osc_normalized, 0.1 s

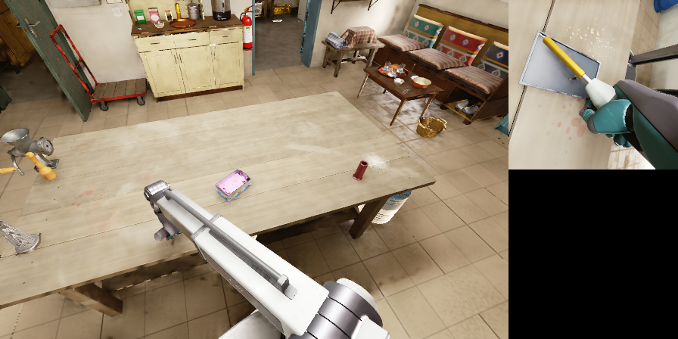R 564 374 24, -2 56 -83, -48 -73 -48, 0, tips 37 65 103, 19 31 75, 5 29 74, -9 25 72, -21 28 72. Base. Camera 30 151 904, 66 -19 -73, -27 -96 0

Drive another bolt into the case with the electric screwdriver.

[-0.010, -0.010, -0.006, -0.051, 0.035, 0.029, 1.00, 0.009, -0.001, -0.003, 0.000, 0.000, 0.000, 0.006, 0.000, 0.006, 0.000, 0.000, 0.000, 0.000, 0.000, 0.000, 0.000, 0.000, 0.000]
